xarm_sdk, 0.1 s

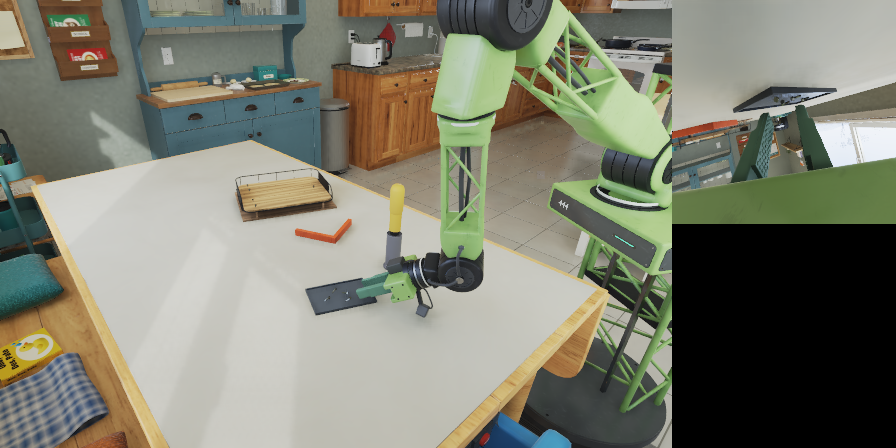R 788 64 26, 74 -46 -50, 53 85 0, 30. Base. Camera 991 804 600, -17 -87 -47, -98 20 -1
arm.set_servo_cartesian([788.4, 64.2, 26.4, 179.5, 60.3, 147.5])
arm.set_gripper_position(245)
base.move(0.0, 0.0, 0.0)

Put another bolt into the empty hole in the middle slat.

arm.set_servo_cartesian([788.4, 64.1, 25.5, 179.5, 60.3, 147.5])
arm.set_gripper_position(81)
